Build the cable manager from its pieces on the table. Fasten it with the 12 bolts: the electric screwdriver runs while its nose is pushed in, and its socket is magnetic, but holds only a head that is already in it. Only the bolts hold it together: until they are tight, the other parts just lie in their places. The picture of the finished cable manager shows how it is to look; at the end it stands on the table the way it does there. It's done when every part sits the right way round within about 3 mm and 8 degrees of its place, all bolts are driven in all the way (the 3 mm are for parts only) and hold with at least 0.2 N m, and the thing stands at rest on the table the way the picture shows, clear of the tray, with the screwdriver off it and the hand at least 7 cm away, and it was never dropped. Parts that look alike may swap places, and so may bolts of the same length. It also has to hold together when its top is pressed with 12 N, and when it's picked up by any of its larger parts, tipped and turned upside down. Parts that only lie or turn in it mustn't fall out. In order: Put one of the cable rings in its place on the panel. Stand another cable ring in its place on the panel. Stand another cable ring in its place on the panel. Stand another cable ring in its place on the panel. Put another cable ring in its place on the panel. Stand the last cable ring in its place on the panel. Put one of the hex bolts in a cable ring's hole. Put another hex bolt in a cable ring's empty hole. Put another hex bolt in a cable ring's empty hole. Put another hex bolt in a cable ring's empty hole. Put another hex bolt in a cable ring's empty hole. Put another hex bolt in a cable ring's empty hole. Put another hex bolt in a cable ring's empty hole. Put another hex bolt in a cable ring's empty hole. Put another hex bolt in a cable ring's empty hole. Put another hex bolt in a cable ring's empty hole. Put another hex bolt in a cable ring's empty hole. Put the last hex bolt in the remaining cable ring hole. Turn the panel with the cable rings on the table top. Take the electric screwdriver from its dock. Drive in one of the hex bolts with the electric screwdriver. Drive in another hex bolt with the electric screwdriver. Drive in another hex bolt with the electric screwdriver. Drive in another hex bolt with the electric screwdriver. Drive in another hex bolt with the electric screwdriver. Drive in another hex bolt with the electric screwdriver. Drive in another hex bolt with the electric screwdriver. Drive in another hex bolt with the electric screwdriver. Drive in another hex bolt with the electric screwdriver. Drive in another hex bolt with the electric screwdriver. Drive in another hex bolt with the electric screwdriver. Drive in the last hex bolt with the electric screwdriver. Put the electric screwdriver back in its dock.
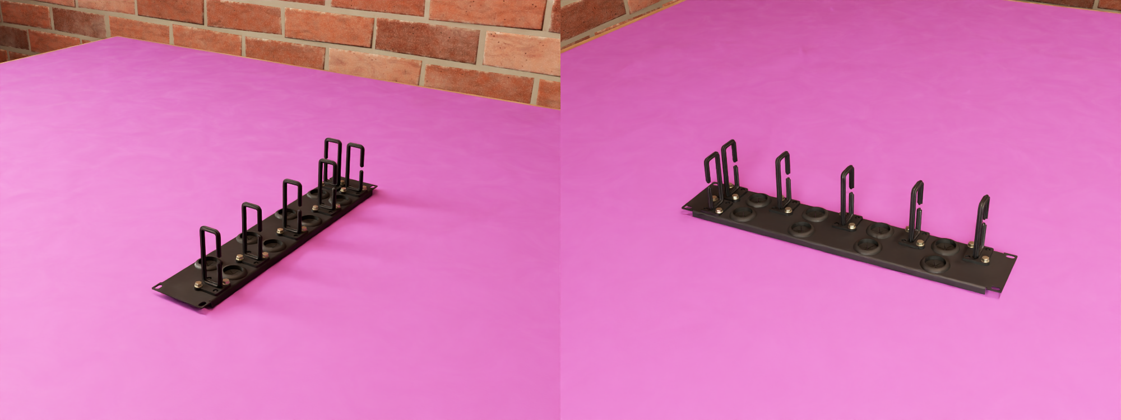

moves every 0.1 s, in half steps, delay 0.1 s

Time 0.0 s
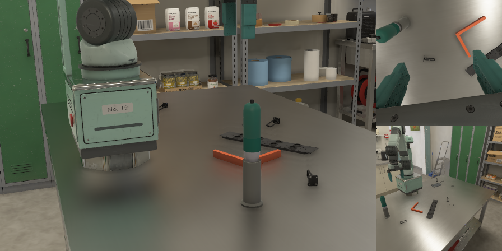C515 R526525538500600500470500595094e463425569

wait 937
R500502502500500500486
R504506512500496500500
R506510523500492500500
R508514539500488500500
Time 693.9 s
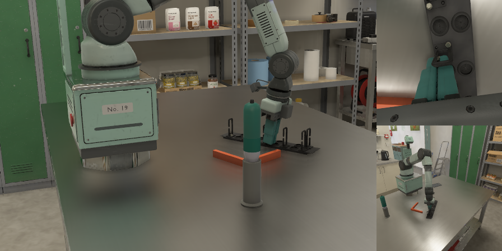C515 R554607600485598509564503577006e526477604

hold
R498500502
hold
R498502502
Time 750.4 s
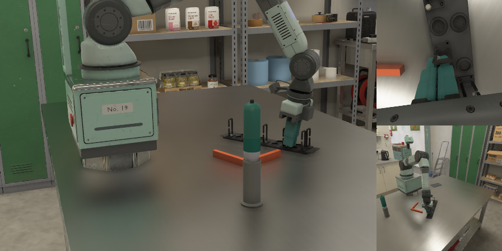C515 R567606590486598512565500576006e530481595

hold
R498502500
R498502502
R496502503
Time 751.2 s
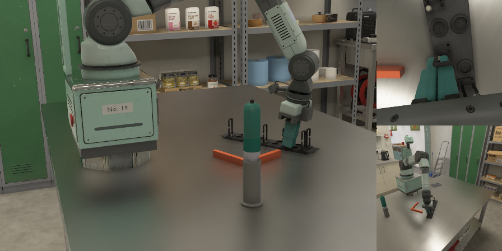C515 R566607590487598511565500576006e530481595

hold
R500502502
hold
R500502500
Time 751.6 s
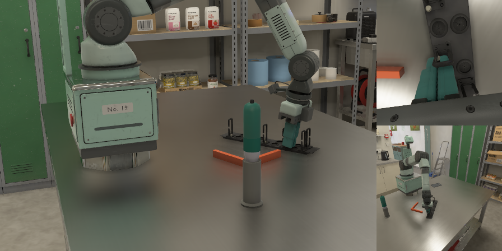C515 R567607590486598511564500576006e530482595

hold
hold
hold
hold
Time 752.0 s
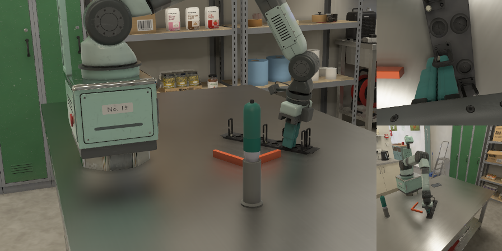C515 R567607590486598512564500576006e530482595

hold
hold
hold
hold
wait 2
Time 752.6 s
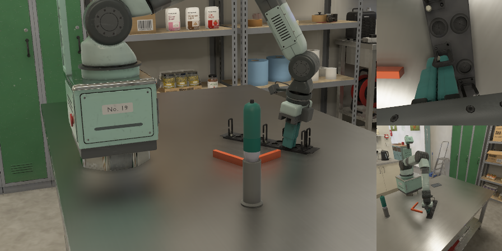C515 R567607590486598512564500576006e530482595

hold
hold
hold
hold
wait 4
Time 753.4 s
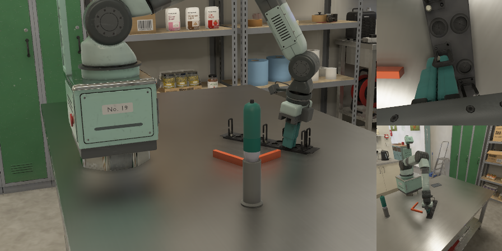C515 R567607590486598512564500576006e530482595

hold
hold
hold
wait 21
R500500500500500500514
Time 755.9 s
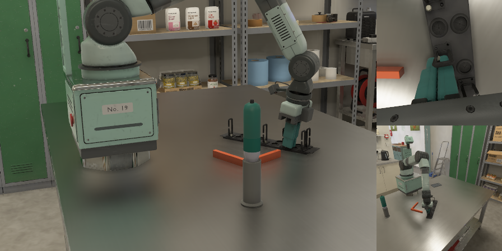C515 R567607590486598512564500576006e530482595

R500500500500500500505
hold
hold
hold
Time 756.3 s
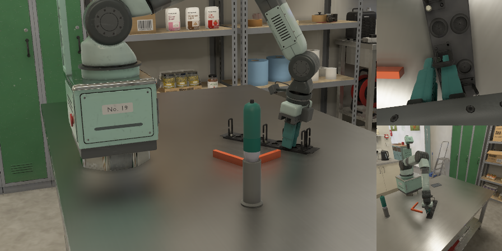C515 R567607590486598512564500576011e530482595

hold
hold
hold
hold
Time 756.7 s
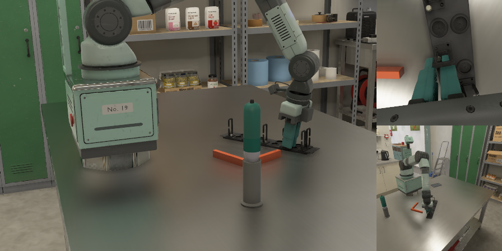C515 R567607590486598512564500576011e530482595

hold
hold
hold
hold
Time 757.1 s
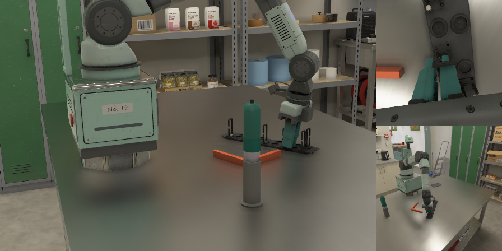C515 R567607590486598512564500576011e530482595

hold
hold
hold
hold
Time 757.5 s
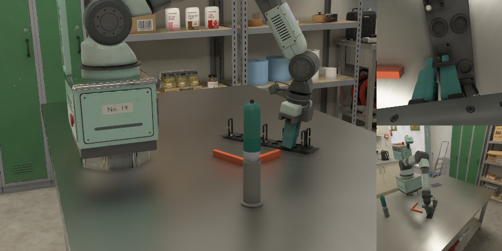C515 R567607590486598512564500576011e530482595

hold
hold
hold
hold
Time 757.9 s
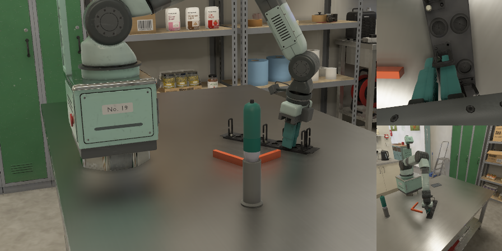C515 R567607590486598512564500576011e530482595

hold
hold
hold
hold
